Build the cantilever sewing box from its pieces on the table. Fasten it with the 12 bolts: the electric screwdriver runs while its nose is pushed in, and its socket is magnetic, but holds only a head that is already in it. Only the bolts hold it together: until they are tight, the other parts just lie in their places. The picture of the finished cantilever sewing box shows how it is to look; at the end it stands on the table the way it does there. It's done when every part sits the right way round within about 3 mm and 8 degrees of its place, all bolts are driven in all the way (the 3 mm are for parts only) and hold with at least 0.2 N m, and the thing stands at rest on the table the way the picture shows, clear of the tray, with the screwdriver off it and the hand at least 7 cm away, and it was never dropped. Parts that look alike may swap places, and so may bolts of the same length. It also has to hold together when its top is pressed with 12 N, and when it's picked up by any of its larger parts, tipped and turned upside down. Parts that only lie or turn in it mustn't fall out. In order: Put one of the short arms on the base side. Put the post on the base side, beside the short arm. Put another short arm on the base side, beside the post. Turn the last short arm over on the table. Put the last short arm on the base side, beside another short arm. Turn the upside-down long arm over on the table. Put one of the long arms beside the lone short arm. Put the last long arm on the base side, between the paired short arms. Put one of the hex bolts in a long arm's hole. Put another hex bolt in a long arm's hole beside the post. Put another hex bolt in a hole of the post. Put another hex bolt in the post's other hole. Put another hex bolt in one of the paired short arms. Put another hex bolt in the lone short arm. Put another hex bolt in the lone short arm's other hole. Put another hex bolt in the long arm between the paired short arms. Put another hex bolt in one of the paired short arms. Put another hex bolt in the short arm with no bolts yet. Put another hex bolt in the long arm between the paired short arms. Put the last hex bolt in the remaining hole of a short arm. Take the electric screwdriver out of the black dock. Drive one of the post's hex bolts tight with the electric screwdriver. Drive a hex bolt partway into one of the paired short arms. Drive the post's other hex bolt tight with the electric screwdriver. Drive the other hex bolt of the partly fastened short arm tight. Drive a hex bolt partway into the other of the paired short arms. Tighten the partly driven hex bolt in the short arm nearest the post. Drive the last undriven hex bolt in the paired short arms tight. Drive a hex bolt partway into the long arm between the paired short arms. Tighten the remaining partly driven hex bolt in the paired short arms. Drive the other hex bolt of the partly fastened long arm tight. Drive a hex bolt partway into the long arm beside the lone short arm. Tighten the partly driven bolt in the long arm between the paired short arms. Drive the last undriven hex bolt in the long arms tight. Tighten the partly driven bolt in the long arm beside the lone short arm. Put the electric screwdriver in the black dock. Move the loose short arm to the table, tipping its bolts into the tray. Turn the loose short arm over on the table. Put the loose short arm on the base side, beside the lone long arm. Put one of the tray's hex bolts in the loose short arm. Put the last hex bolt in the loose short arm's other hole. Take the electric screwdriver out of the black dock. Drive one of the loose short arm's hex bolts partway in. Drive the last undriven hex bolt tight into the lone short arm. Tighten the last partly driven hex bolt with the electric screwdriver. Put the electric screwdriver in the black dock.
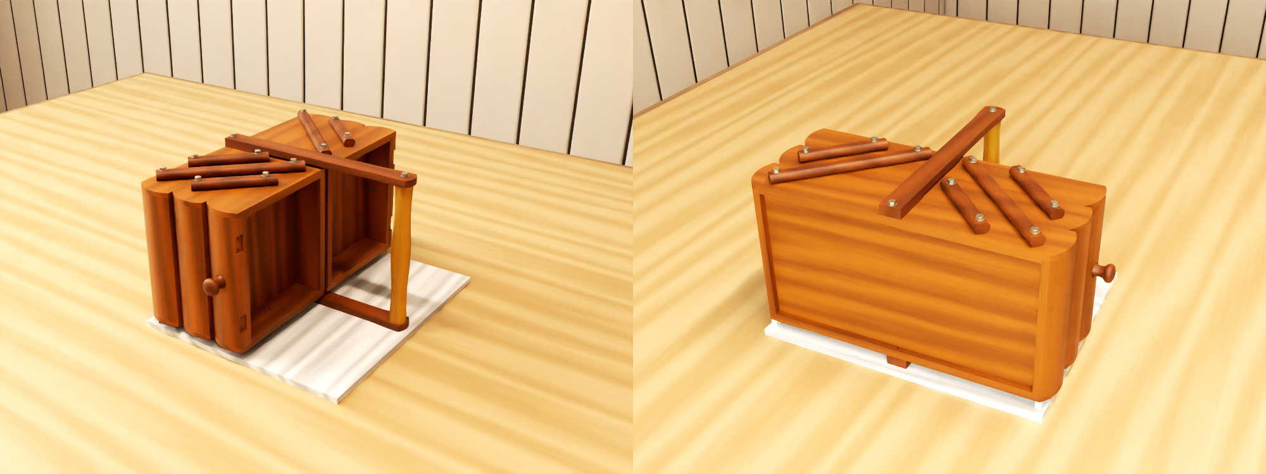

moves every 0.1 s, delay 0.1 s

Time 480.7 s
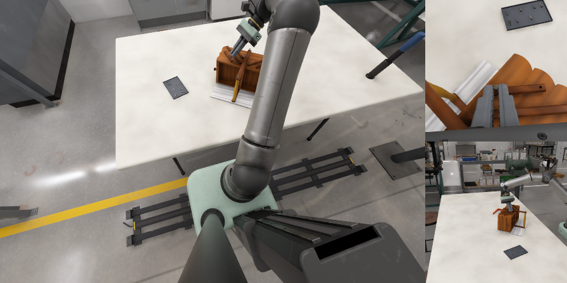C566 R523611413442576471458503591006e544544343

R500501500
R500501500
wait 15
R500500499
hold
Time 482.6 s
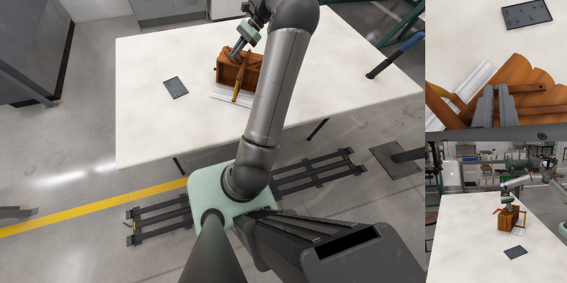C566 R523611413442576471458503591006e544544343

hold
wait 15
R500502500
R500504500e502504499
R500507500
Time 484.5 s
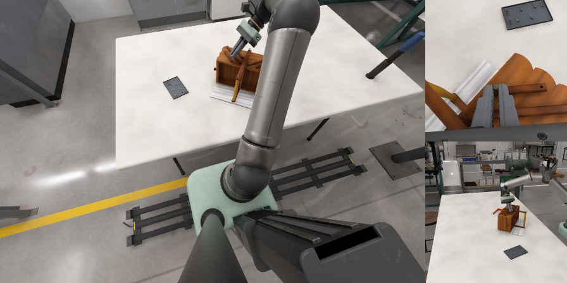C566 R523611413442576471458503591006e544545343

R500507500e501508499
R500505500
hold
hold
